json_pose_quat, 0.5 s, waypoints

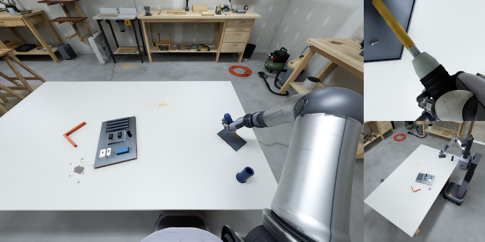R 575 -248 885, 87 29 -39, -48 66 -58, 0, tips 14 55 98, 17 61 105, 4 32 102, -10 44 100. Base. Head 0 50. Camera 129 -2 1406, 65 0 -76, 0 -100 0
{"arm": {"position": [0.575, -0.248, 0.885], "rotation": [0.545, -0.402, 0.729, -0.099], "gripper": 0.000, "thumb": [0.014, 0.055, 0.098], "index": [0.017, 0.061, 0.105], "middle": [0.004, 0.032, 0.102], "ring": [-0.010, 0.044, 0.100]}, "base": [0.000, 0.000, 0.000], "head": [-0.001, 0.866]}

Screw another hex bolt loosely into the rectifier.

{"arm": {"position": [0.553, -0.223, 0.875], "rotation": [0.500, -0.586, 0.635, -0.058], "thumb": [0.016, 0.068, 0.091], "index": [0.017, 0.054, 0.103], "middle": [0.004, 0.029, 0.100], "ring": [-0.010, 0.044, 0.101]}}
